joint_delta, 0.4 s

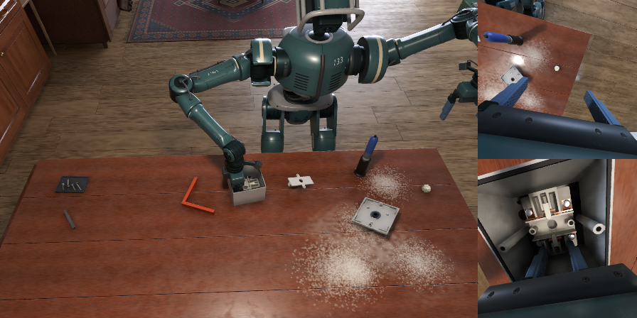R joints 90 68 -109 110 -96 72 -58, 408 -329 38, 0 -1 -100, 98 20 0, 38. L joints -10 122 25 96 123 -98 18, 385 412 357, 0 0 -100, 0 100 0, 110. Torso joints 331. Base. Camera 1177 -335 1121, -64 2 -77, 4 100 -1

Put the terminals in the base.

R499501500500499499500515 B500500500
